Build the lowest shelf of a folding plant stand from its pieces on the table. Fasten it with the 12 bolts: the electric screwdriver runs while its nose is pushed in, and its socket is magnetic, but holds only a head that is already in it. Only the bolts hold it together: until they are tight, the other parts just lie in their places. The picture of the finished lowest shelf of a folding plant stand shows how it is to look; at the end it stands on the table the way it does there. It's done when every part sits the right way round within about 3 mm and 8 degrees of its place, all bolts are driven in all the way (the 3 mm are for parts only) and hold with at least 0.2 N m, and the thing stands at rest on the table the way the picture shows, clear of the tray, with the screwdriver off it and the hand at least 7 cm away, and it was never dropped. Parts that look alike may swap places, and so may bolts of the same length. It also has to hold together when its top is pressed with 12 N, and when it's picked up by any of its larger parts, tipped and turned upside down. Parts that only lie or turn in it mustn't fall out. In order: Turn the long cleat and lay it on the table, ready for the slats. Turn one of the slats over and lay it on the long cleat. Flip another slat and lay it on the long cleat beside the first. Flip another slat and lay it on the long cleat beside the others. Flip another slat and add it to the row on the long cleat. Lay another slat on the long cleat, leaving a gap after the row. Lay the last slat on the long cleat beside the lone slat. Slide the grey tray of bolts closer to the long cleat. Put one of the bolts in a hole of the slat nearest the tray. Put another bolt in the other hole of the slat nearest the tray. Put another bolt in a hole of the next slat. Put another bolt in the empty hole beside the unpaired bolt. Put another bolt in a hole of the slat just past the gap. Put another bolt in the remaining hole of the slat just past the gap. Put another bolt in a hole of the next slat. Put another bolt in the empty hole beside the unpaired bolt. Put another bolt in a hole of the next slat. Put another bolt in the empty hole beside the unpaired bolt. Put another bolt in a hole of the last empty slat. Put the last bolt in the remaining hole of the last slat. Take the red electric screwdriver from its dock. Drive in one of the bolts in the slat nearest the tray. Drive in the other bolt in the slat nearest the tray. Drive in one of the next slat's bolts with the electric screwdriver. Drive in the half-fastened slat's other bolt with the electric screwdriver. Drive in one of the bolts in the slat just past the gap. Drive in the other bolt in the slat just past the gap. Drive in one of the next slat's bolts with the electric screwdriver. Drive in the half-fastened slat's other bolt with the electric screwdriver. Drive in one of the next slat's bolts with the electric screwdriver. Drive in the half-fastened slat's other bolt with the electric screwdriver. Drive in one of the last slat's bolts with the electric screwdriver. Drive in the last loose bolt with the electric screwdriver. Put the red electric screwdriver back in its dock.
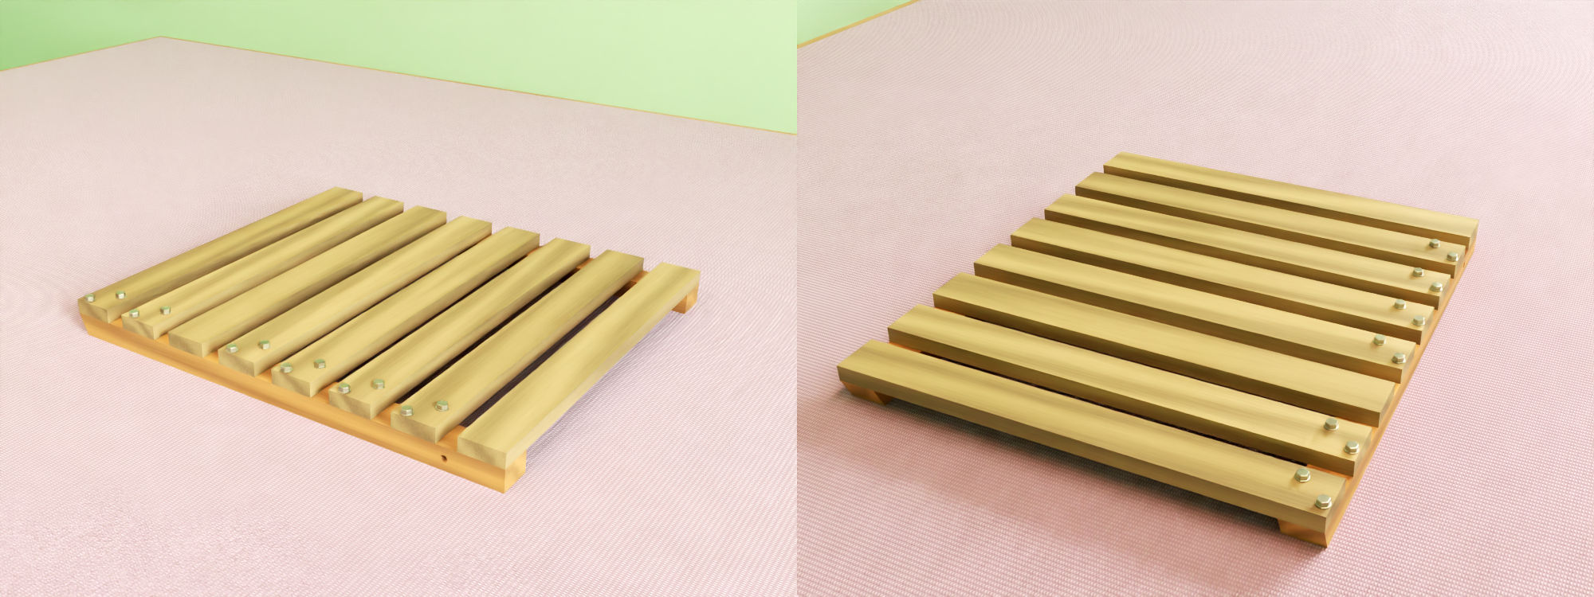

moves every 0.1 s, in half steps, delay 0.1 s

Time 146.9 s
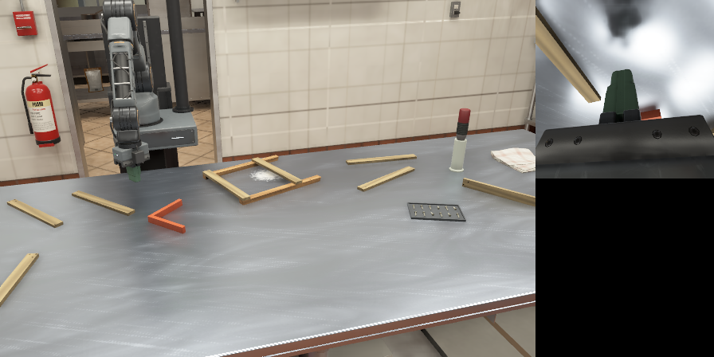C523 R394642585499600499566502575000e386523634

hold
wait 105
R498500501500500500514
R490500503500498500508
R477502503500498500517
R458502504500496500500
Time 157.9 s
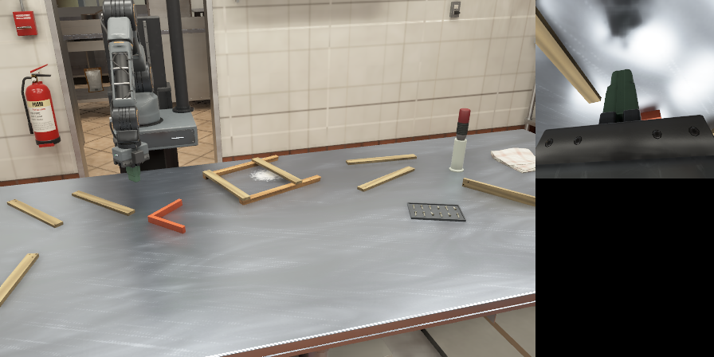C523 R393642586499600499566502575000e386523634

R442504504500494500529
R432504504500494500500
R431504505500494500537
R431502505500494500500
R430500504500494500533
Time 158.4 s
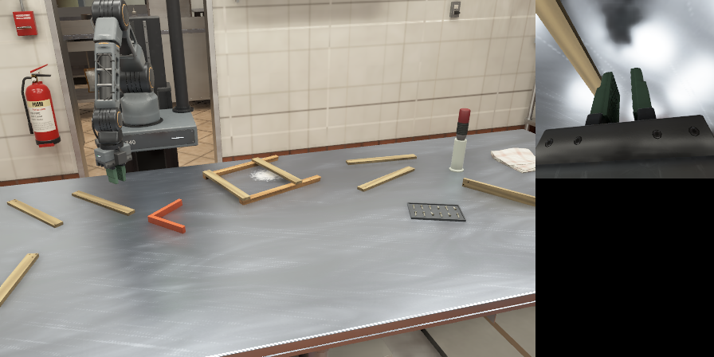C523 R378643587499600499562501579022e378522634

R428502505500494500500
R426504506501494502520
R424512506500494503500
R421520505498494501500
R436520506500494500500
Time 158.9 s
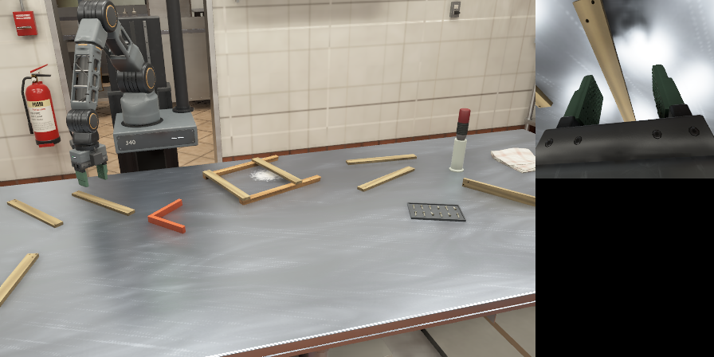C523 R358644588499600499557502582060e368523634

R460514503
R481506502
R494502502
hold
hold
